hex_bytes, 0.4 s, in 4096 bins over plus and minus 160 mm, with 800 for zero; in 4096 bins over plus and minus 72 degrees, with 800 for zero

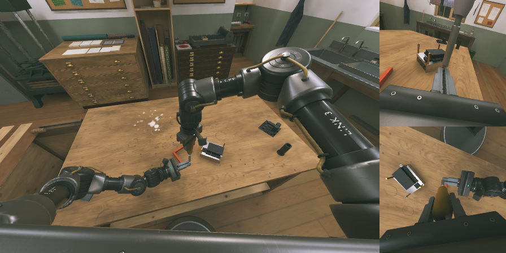R 0 511 332, -1 100 1, -69 0 -72, 34. L -8 694 327, 88 15 44, 45 -1 -89, 4. Base. Camera 801, 0 75 66, 100 0 0

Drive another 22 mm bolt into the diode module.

8067FD82D7FB7FF740FFF800800800800800800FFF800800800
